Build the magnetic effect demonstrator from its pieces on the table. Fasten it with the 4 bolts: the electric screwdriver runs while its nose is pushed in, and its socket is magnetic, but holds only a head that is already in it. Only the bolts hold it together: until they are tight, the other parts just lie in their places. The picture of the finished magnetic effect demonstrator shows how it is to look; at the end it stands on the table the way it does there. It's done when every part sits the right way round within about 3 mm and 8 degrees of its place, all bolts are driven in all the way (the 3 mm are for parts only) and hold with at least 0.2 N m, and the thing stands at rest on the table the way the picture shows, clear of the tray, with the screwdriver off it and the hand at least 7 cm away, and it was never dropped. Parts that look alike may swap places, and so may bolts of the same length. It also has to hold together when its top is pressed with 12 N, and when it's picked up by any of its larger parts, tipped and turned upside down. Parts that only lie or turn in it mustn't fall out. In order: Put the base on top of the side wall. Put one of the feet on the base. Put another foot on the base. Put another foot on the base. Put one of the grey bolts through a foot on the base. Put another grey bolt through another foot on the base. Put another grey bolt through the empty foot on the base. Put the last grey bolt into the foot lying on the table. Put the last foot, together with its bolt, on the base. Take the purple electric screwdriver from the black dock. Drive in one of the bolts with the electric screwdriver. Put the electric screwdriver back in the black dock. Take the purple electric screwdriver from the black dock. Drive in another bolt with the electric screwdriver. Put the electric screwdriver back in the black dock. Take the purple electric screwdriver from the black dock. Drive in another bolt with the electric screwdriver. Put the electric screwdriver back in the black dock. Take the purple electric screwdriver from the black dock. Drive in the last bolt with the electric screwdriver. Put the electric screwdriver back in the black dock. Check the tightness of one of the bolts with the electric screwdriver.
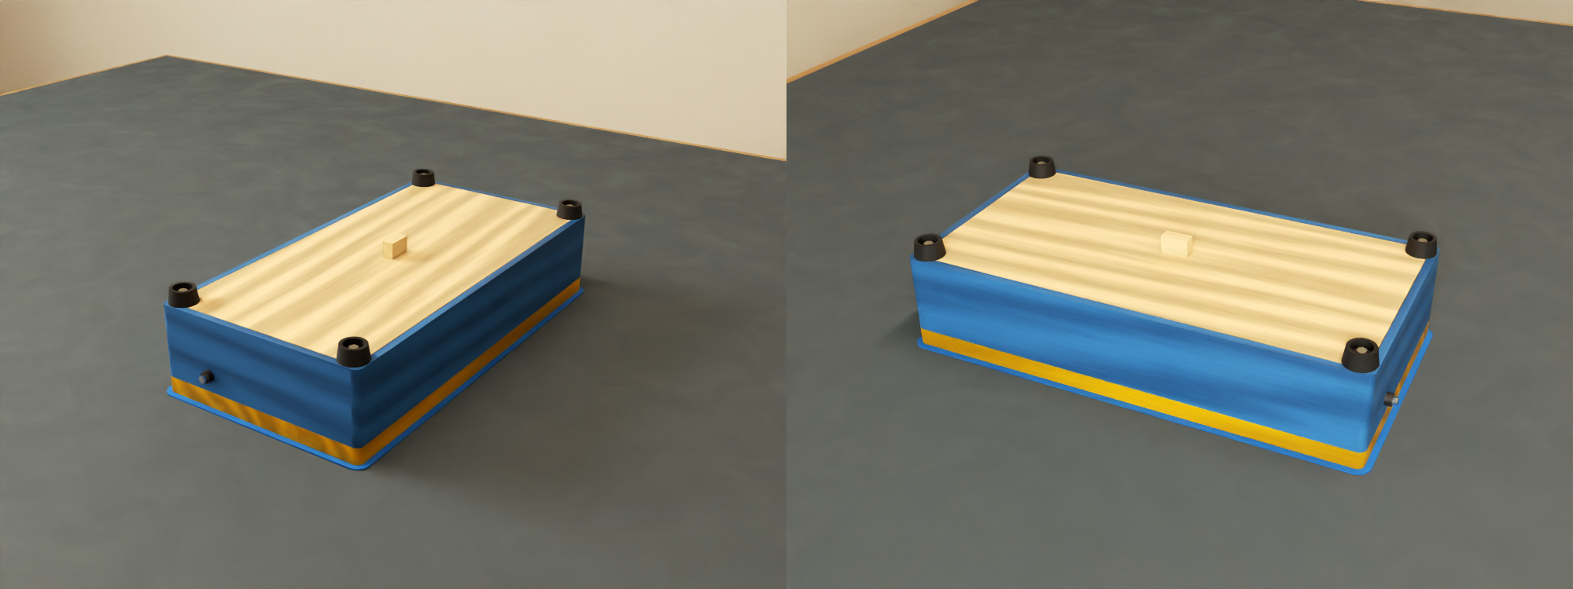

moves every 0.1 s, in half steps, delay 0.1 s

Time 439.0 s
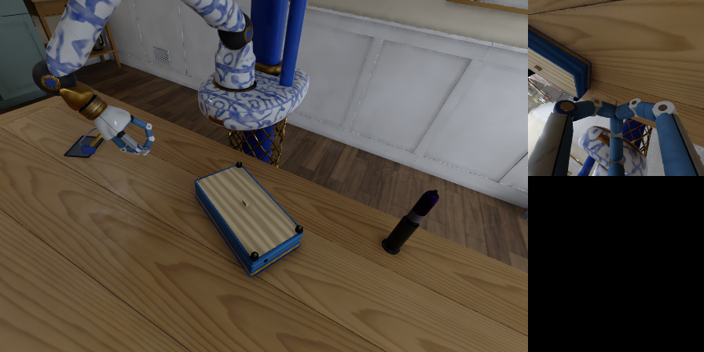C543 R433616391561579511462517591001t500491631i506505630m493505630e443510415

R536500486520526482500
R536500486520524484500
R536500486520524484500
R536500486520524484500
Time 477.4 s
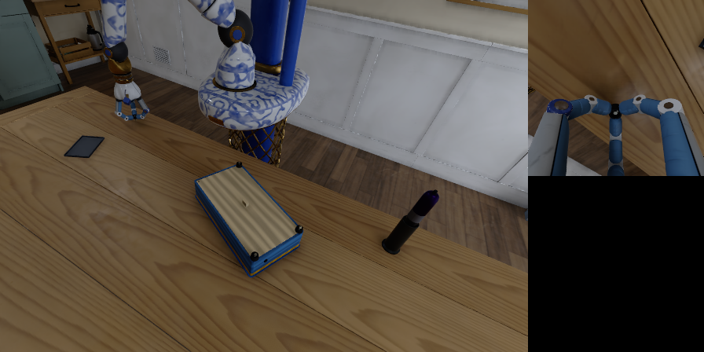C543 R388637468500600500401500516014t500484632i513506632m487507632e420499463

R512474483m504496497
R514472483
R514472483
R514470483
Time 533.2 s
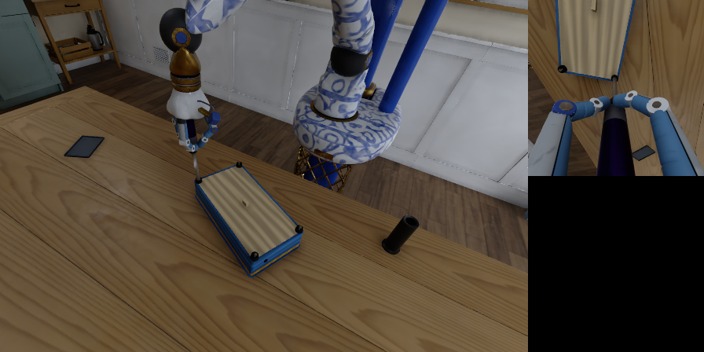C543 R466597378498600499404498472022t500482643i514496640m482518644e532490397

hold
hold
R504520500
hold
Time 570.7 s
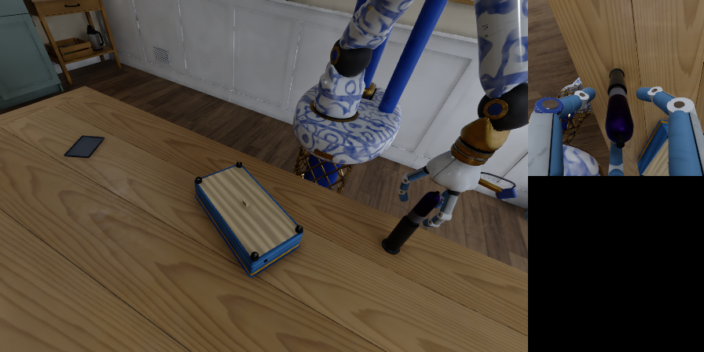C543 R603605342499600501405499469068t500458647i536521647m464521647e582483393

R500526502
R500518502
R500516502
R500514500
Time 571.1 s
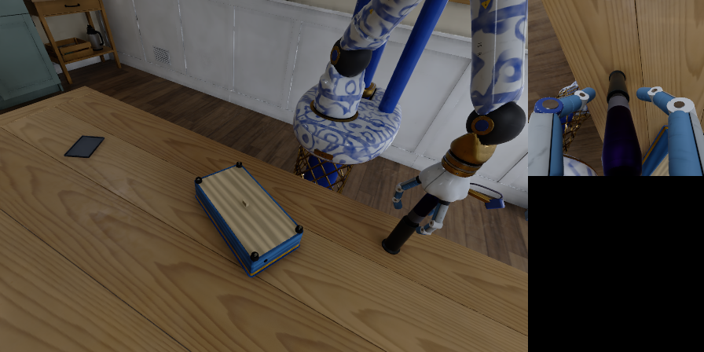C543 R603611343499600501405499469068t500458647i536521647m464521647e583485390

R500510498
R500506500
R500506500
hold
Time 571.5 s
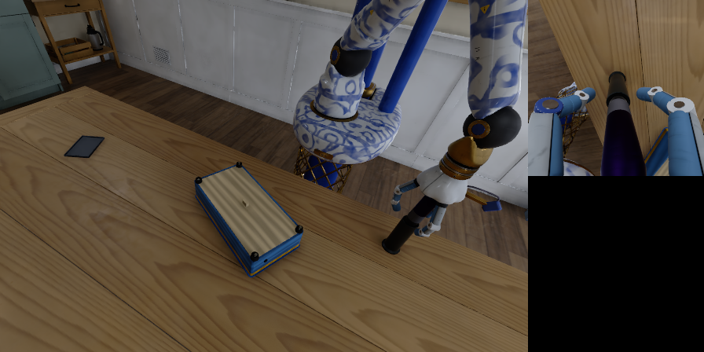C543 R603612342499600500405499469068t500458647i536521647m464521647e584486390

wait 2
Rt500505500i496498500m504498500
Rt500506500m505497500
Ri496498500
Rt500503499i496498499m504498499
Rt500507498i492495498m508495498
Rt500510497i488493496m512493496
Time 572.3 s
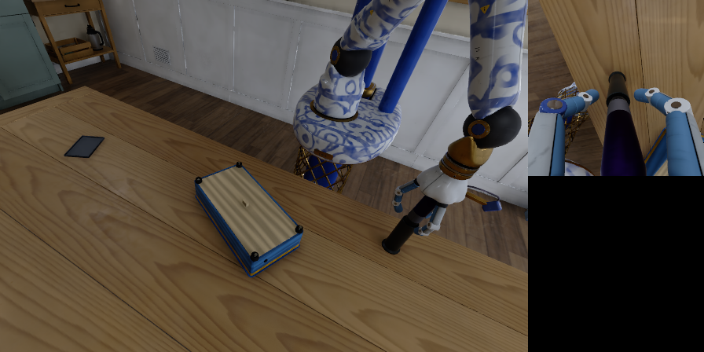C543 R603612342499600500405499469056t500464647i532518646m469518647e584486390

Rt500510497i488493496m512493496
Rt500508498i490494497m510494497
Rt500506499i494497499
Rt500494503i506504504m492505504
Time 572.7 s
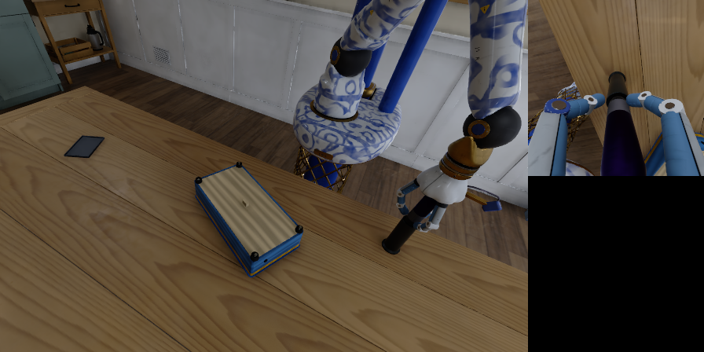C543 R603612342499600500405499469032t500476643i521512643m481511643e584486390

Rt500496503m493504503
Ri501501502m498501502
Rt500504499i494496498m507496498
Rt500508497i488493495m512493496
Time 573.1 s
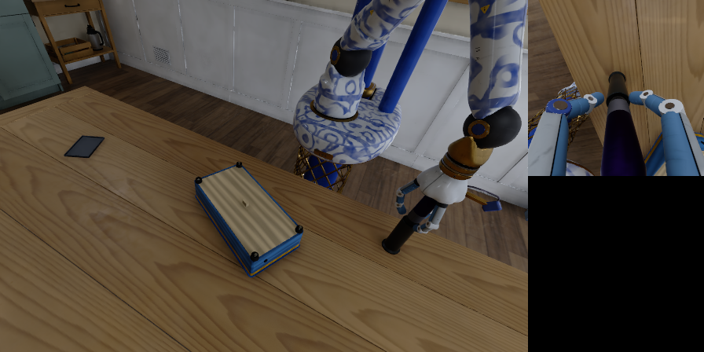C543 R603612342499600500405499469041t500472646i525515647m476514646e584486390

Rt500506498i492495497m508495497
Rt500506498i491495497m508495497
Ri491495497m508496497
Rt500504499i490495496m509496496
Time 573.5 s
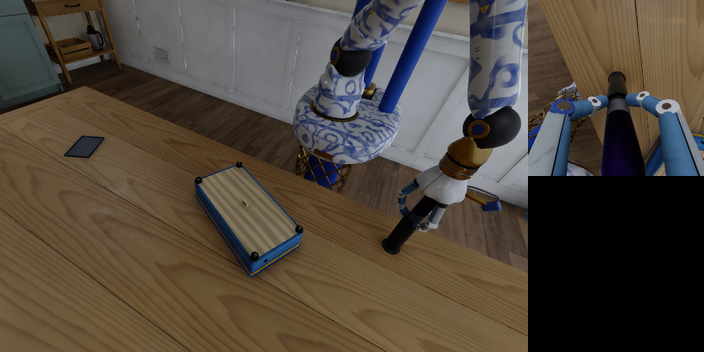C543 R603612342499600500405499469027t500480644i521512645m482510644e584486390

hold
hold
hold
hold
hold
hold
hold
hold
Ri490495496
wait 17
Ri490496496
hold
Rm509496496
hold
hold
hold
hold
Rm510497497
hold
hold
hold
Rm509496496
hold
hold
hold
Ri489495495m510496495
R500502500t500510496i481490490m518491490
R500498500t500515492i474486484m525487484
R500488500
R500474500i474487484m525488484
R500450500
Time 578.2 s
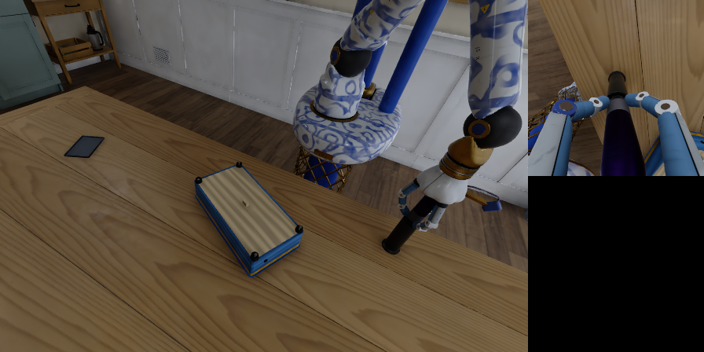C543 R603610342499600501405499469025t500481644i520511645m483509645e583485391

R500428502
R500414502m525489484
R500408500
R502416500
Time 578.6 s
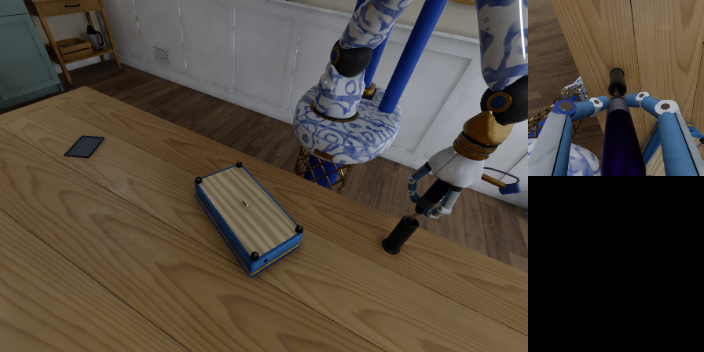C543 R603595343499600500405499469025t500482643i520511645m483509645e580478401

R502430500
R492452497
R479472494
R455488489t500514493
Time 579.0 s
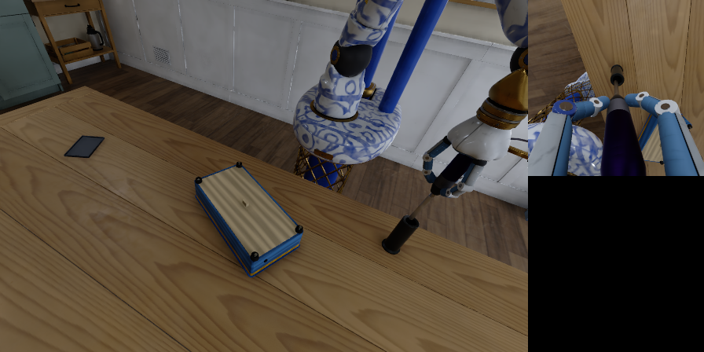C543 R602582342499600500405499468025t500482643i520511645m483509645e578476406

R429496485
R412498479
R402498476m526490484
R396500475
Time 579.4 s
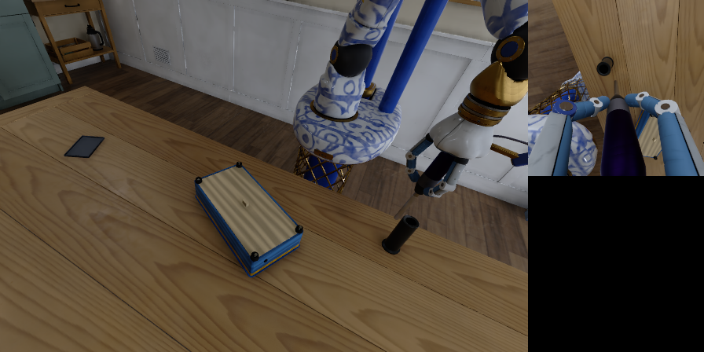C543 R586581339499600501405500469025t500482643i520511645m483509645e573475406

R394500475
R394500475
R396500475
R396500475
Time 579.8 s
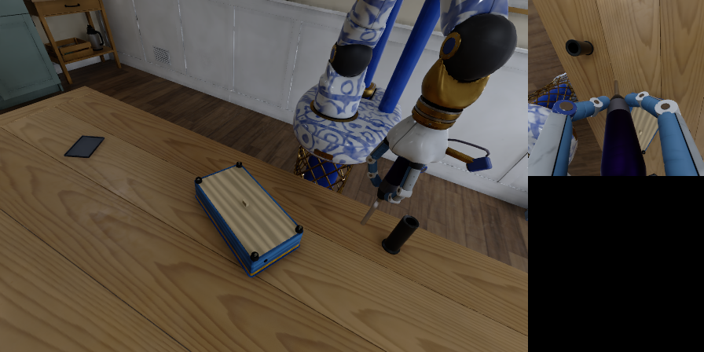C543 R564582333500600501405500468025t500482643i520511645m483509645e567477402

R396500479
R394498479
R396498477
R400502476
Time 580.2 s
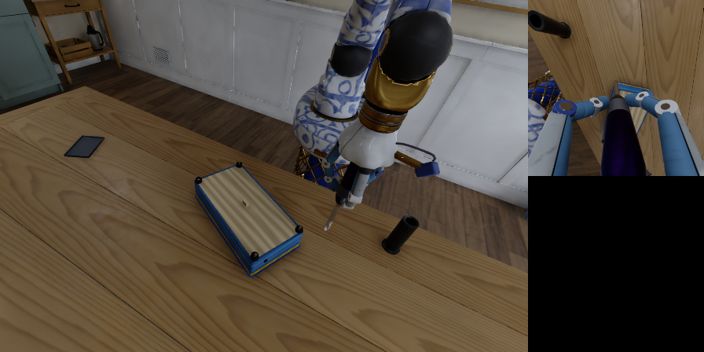C543 R541582329500600501405500469025t500482643i520511645m483509645e559481396

R402502476
R404502478
R408502480
R419506484
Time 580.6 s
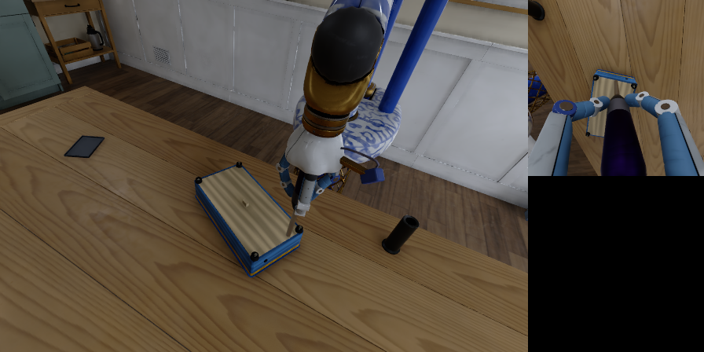C543 R521583324500600501405500469025t500482643i520511645m483509645e550487390

R437508487
R456510493
R470510495
R484508496i473487484
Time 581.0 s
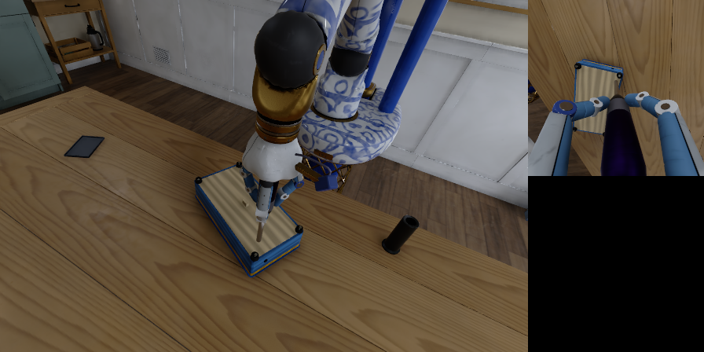C543 R508585322500600501405500469025t500482643i520511645m483509645e545491387

R494502497
hold
hold
hold
hold
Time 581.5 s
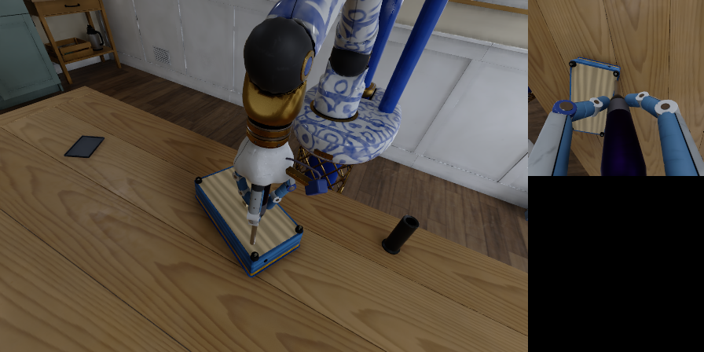C543 R507586321499600501405500469025t500482643i520511645m483509645e544491386

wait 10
Rm526490483
hold
hold
hold
hold
hold
hold
hold
R510504499500500504500
R520516498497500512500
R530524499496500518500
